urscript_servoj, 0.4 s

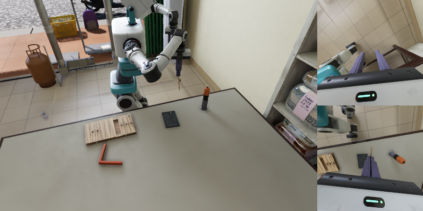R joints 113 80 -89 126 -72 106 150, 319 -338 1042, 0 1 -100, 98 -19 0, 2. L joints 106 42 -95 113 -77 90 141, 404 157 991, 0 0 -100, 94 -33 0, 43. Torso joints 355. Base. Camera -2 -1417 1761, 13 74 -66, 98 -18 -2
servoj([1.9799, 1.3989, -1.5528, 2.2066, -1.2522, 1.8551, 2.6224]) # right
rq_move(250) # right
servoj([1.8473, 0.7328, -1.6654, 1.9707, -1.3449, 1.5755, 2.4647]) # left
rq_move(169) # left
set_torso([0.355])
set_base([0.000, 0.000, 0.0000])

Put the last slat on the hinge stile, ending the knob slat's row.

servoj([1.9876, 1.4694, -1.5384, 2.2357, -1.2479, 1.8821, 2.6267]) # right
rq_move(255) # right
servoj([1.8381, 0.6751, -1.6595, 1.9260, -1.3449, 1.5738, 2.4380]) # left
set_base([0.000, 0.000, -0.1264])
